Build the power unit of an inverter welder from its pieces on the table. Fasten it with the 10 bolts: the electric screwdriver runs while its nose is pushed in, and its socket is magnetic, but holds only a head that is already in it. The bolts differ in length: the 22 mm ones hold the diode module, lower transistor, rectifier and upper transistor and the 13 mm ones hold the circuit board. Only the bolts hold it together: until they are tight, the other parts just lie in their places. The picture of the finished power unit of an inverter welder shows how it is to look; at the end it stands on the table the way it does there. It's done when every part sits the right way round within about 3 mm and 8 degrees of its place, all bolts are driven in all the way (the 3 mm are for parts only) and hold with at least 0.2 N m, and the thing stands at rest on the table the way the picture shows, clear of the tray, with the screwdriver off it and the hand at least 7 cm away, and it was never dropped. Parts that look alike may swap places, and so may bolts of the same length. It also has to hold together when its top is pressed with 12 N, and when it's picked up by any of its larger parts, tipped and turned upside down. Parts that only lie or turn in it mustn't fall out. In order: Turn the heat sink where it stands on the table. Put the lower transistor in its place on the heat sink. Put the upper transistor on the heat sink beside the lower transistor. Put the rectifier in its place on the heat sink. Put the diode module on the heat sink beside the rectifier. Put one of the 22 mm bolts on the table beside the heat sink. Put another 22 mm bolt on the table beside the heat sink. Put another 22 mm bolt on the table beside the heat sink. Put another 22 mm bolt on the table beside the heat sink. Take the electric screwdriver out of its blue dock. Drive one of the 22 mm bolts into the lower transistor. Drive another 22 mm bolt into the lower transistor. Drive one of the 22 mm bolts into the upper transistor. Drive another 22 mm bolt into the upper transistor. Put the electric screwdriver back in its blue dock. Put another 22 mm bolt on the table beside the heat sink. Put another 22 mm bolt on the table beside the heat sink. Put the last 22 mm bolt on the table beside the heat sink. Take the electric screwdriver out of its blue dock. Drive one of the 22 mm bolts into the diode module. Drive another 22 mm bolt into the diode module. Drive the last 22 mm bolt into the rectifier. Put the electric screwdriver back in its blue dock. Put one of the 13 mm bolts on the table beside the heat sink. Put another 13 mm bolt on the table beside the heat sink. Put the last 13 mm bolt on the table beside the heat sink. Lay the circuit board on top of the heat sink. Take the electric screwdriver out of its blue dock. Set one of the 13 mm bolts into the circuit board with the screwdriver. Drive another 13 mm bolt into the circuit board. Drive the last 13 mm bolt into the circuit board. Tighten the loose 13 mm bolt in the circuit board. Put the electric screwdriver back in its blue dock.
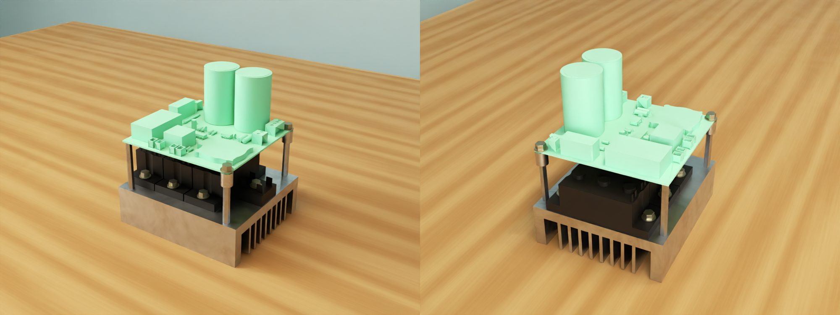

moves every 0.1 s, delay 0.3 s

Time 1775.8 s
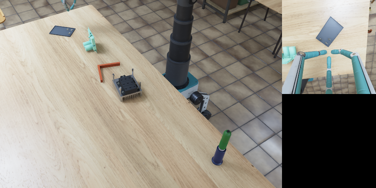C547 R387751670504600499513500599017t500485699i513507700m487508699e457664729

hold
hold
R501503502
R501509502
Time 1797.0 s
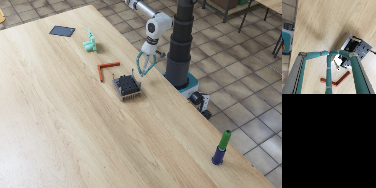C547 R505775544478597494409477466006t500490699i508504699m492504699e477689630

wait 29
R501500500
R499505500
R497512500501500500500
R494520500
R493526499
R493526499
R495522499e505505499
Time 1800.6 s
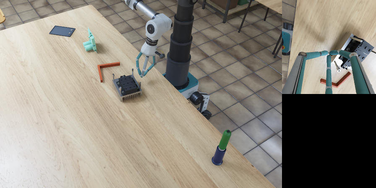C547 R504777544478597495409478466006t500490699i508504698m492504699e477690630

R498515499
R500508499
hold
R501501500
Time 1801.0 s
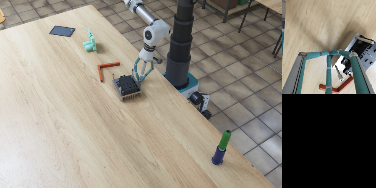C547 R502786544478597496409478466006t500490699i508504698m492504699e480692630

hold
hold
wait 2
Rt500503499i499498499
Rt500501500i500499500m500499500
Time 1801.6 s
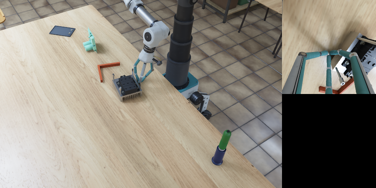C547 R501787543478597495409478466006t500490699i508504698m492504699e480693630

Rt500499500i501500500m499500500
Rt500499500i501501500m499501500
Rt500498500i502501500m498501500
Rt500497500i502501500m498501500
Rt500494500i505503500m495503500
Rt500493500m495503500
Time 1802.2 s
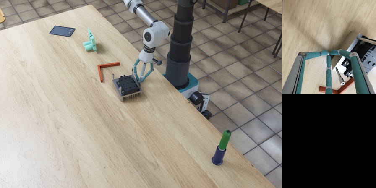C547 R501787543478597495409478466009t500489699i509505699m491505699e480693630

Rt500493501i504502501
Ri502501501m498502501
Rt500495502
hold
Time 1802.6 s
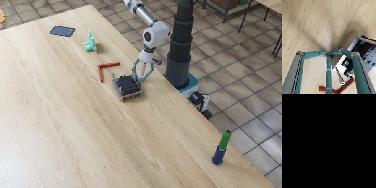C547 R501787543478597495409478466019t500484698i514508699m486507699e480693630

Rt500495502
hold
hold
Rt500495502
hold
Rt500494501
Rt500494501
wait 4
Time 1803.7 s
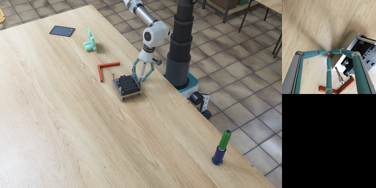C547 R501787543478597495409478466024t500481700i516509699m484509700e480693630

hold
hold
hold
Rt500494502
hold
hold
hold
hold
hold
hold
hold
hold
hold
hold
hold
hold
hold
hold
hold
hold
Rt500494501
hold
hold
hold
hold
hold
Rt500495502
hold
hold
hold
Rt500495501
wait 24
Rt500496501
hold
hold
hold
hold
R502500500
R502498500
R503492501
R504484501
R504472501t500501500
R504462501t500504499e489486497
R501453502500501500500
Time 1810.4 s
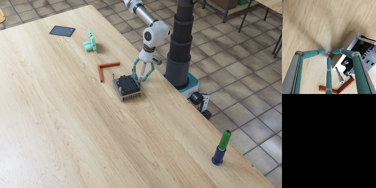C547 R502786544478597495409478466026t500478700i516509700m484509700e480692630

R498449504500502500500
R492451511500506499500
R484457518499509499500e477487516
R474468527499514498500
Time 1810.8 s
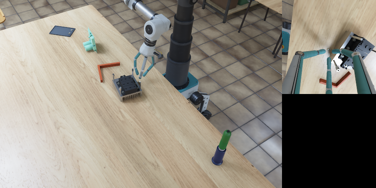C547 R502775544478597495409478466024t500481700i516509700m484509700e476689630

R465477534498518497500
R459485541498521496500
R457490546497523496500i499500500m501499500e473502553
R455492548497524496500t500501500i500501500
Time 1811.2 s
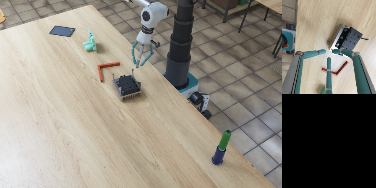C547 R498761549479598495406478475024t500481699i516509700m484509700e469685635

R455493547497524496500i499500500
R455493546498525496500t500501500
R455493546498525496500e485496555
R455492545498525496500
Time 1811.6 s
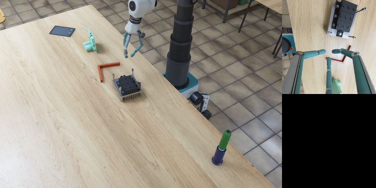C547 R484757564483598497401483500023t500481699i515509699m485509700e460685653

R455492546498524496500t500501500m501500500
R455492546499524497500
R454493546499524497500e494489552
R454495546499524497500
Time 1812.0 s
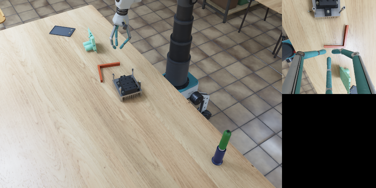C547 R468755579487599498405488529022t500482699i515509699m485509700e455685672

R454497547499525497500t500501500i499499500m501499500
R454498547499525497500t500504499i495497498m505497498
R454498547499525497500t500501500i499499500m500499500e501486546
R454499547499525497500
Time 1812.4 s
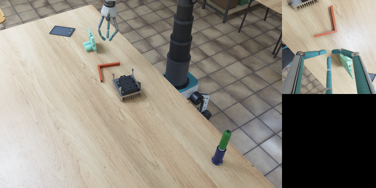C547 R453753595491600499416493554021t500483699i515509699m486509700e453682689

R453498547499525497500m499501501
R454499548499525497500
R455498548499524497500
R455500547500524497500e504485529
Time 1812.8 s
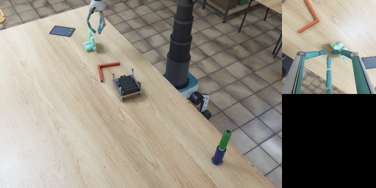C547 R437752611495600499435497576017t500485699i513507699m487507699e454678704

R456502546500524497500
R457507544500524497500t500501500i499500500
R458513542500523498500
R460522540501522498500
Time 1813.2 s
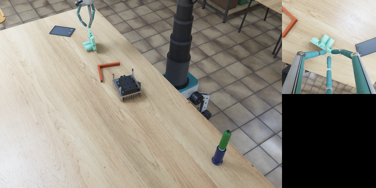C547 R422753627498600499460500591017t500485699i513507699m488508700e455674716

R463530537501520499500
R466536534501519499500
R470539531501517499500e501509495
R475536527501514499500
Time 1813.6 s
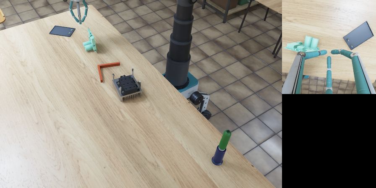C547 R407757642502600499486501599016t500486699i512507699m488508700e457672721

R480531522500511500500
R486522515500508500500
R492515510
R497507504500503501500
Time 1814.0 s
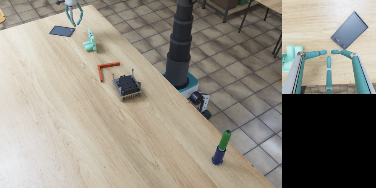C547 R397770652505600500506500600016t500486699i512507699m488508700e457675719

R500503502
R501500501
hold
hold
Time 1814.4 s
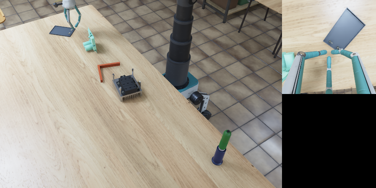C547 R392776657505600499513500599016t500486699i512507699m488508700e457677718

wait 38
R499500499500499500500
R494503497
R488508495
R483513493501498500500
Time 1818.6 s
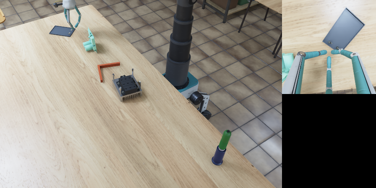C547 R392777657504600499514500599016t500486699i512507699m488508700e457677718

R483516492
R487515494
R493513497500499501500
R497509499
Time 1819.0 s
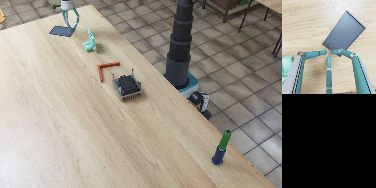C547 R389779656505600500513500599016t500486699i512507699m488508700e456679713

R499506499
R500504499500500501500
hold
hold
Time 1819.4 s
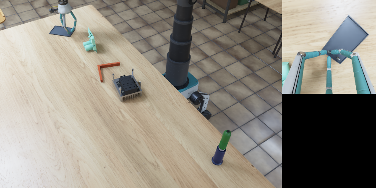C547 R385785654505600500511500599016t500486699i512507699m488508700e455681706

hold
Rm500499500
Ri500499500m501499500
Rt500504499i494496498m506496498
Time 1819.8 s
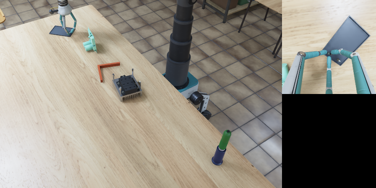C547 R384786654504600500511500599016t500486699i512507699m488508700e456682706

Rt500505499
Rm505497498
Rt500503499i497498499m503498499
hold
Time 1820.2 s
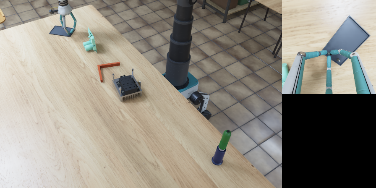C547 R384786654504600500511500599009t500488699i509505698m491505698e456682706

R501498500
R500498501i498499500
R499498501
R498499500
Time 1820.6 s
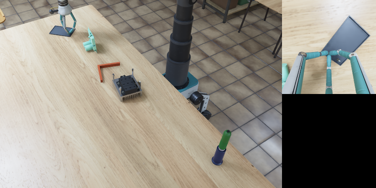C547 R384786654504600500511500599004t500490698i506504698m494504698e456682706

R498499500t500502500m502499500
R498499500
R499499500m503498499
R500500500t500503499i498498499m503497499
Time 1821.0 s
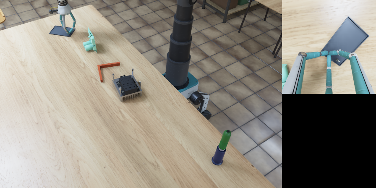C547 R383786655504600500511500599003t500490698i506503698m494504698e455682705

R501501500
R501502500
R501503500t500501500i499500500m501499500
R502504500t500499500i500501500m500500501
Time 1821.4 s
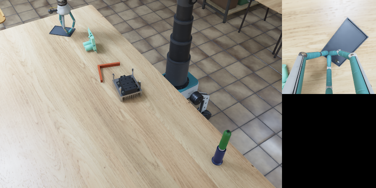C547 R383786655504600500511500599002t500491698i505503698m494504698e455682704

Ri501501500m499501500
R502505500t500498500i502501500m498501500
Rt500498500i502501500m497501501
Ri502501500
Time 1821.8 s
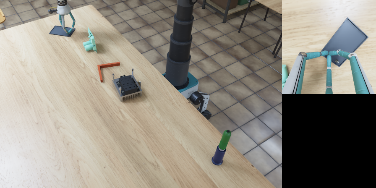C547 R383786655504600500511500599003t500490699i506503698m494504697e455682704

Rm497501502
hold
Rm497501503
Rm497501503
Rt500500501i503502502m495502504
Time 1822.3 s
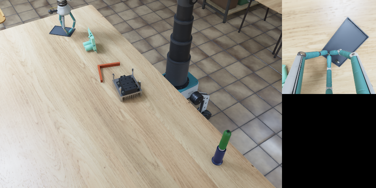C547 R383786655504600500511500599008t500488699i508505698m492505696e455682704

R501498500i500500501m501500500
R502498500t500503499i496498499m505497498
Rt500504499i494497498m506497498
hold
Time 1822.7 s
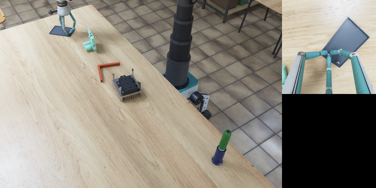C547 R383787655504600500511500599011t500488699i510506699m489506699e455682703

hold
Ri497498499
Rm503497499
hold
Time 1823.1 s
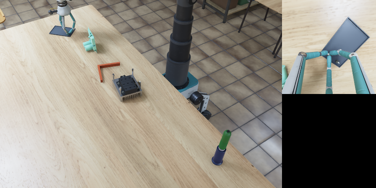C547 R383787655504600500511500599006t500490699i507504698m492505698e455682704

hold
hold
hold
hold
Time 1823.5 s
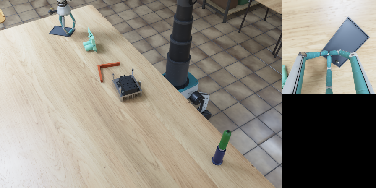C547 R383787655504600500511500599006t500490699i507504698m492505698e455682704

Ri498497499
hold
Rm502497499
hold
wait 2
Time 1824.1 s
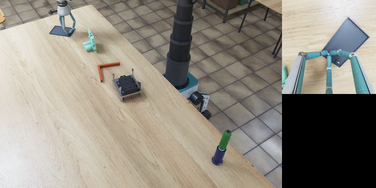C547 R383787655504600500511500599006t500489699i507504698m492505698e455682704

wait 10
Ri498498500
hold
hold
hold
hold
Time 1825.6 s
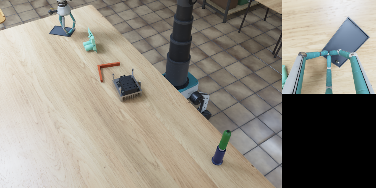C547 R383787655504600500511500599006t500489699i507504698m492505698e455682704

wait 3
R501497500
R501494500
R501488500
R503481499
R505473497500499500500e497488510
R509466494500497500500t500504498
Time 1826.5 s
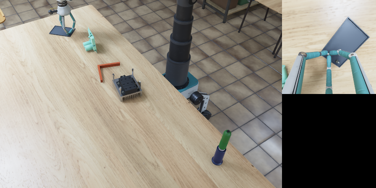C547 R383787655504600500511500599006t500489699i507504699m492505698e455682704

R514459490500494501500
R520455483500491501500i498497499
R527452477500489501500
R532453472500486501500t500503499
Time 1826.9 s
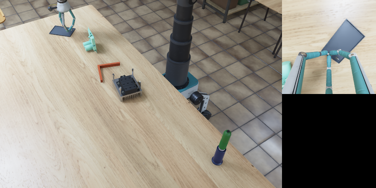C547 R384779654504600500510500599006t500489699i507504699m492505698e455679708

R537457468500484501500
R540462465499482501500e497490506
R544470462499481501500
R546477461500479502500
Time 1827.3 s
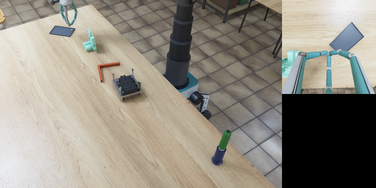C547 R391764647502600500498500600006t500489698i507504699m492505698e455674714

R548485458500478502500
R549491456500478502500
R550495455500478502500e498507482
R552497455500477502500m501497499
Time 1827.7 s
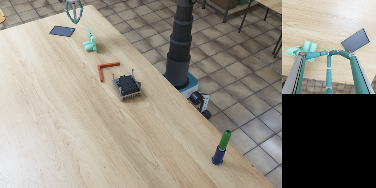C547 R405754635500600500477500597006t500489698i507504699m492505698e454672715

R551498456500477503500
R552499456501477503500i498497498
R552499455501477503500e498511469
R551498454501477503500m502498499
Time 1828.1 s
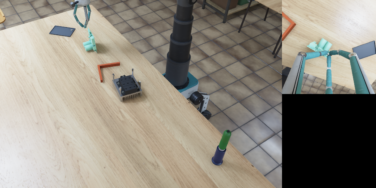C547 R420752620497600500452499588006t500489698i507504699m492504698e453674709

R551500455501477503500
R552501456501477503500
R552502456501477503500e502510458
R552503456501477503500
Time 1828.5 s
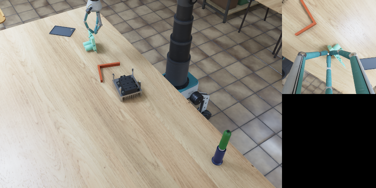C547 R437752605493600499431496572006t500489698i507503698m491504698e452678699

R551504455502478503500
R552505455502478503500e507507451
R552505455502478504500
R552505456502477504500
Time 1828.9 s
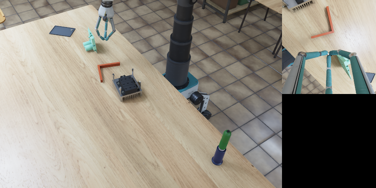C547 R454753590490599499414492551006t500489698i507503698m491504698e453682684

R552505457502477504500
R552504456502477504500e516501448
R551504456502477504500
R551504455502478504500
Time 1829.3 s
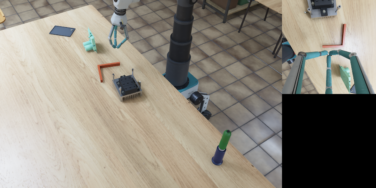C547 R470755575486599498405487527006t500489698i507503698m491504698e456685667

R551505456502478504500e524496447
R551506457502478504500
R548510460502479504500
R543516464502481503500
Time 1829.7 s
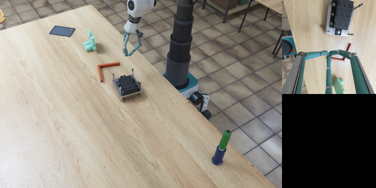C547 R487756560482598497402482500006t500489698i507503698m492504698e462686648

R535524471502485503500
R526530478502489502500e524505476
R516532486501493501500
R509530492500496501500
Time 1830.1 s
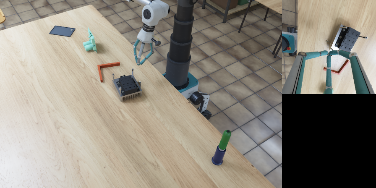C547 R502760546479598496405479476006t500489698i507503698m492504698e472685632

R504524497
R502517500499499500500
R502509500
Ri499497499
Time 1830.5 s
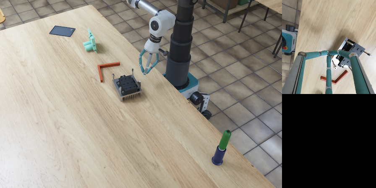C547 R508770540478597496409477466006t500489698i507503698m492504698e479687625

hold
hold
R501499501m502498499
hold
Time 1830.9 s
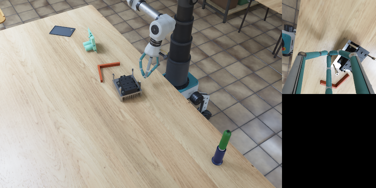C547 R509775540478597495409477465006t500489698i507503698m492504698e480689625

hold
hold
hold
hold
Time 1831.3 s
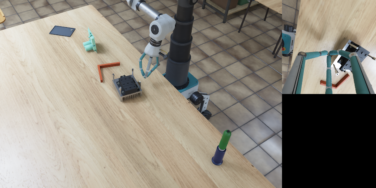C547 R509775540478597494409477465006t500489698i508503698m492504698e480689626

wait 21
Ri498498499
hold
hold
hold
hold
hold
hold
hold
hold
hold
hold
hold
hold
Ri499498500
hold
hold
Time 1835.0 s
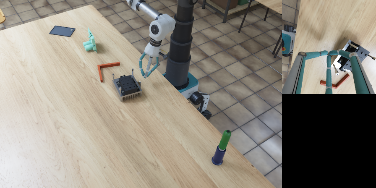C547 R509775540478597494409477465006t500489698i507503698m492504698e480689626

hold
Ri498497499
hold
hold
Ri498498499
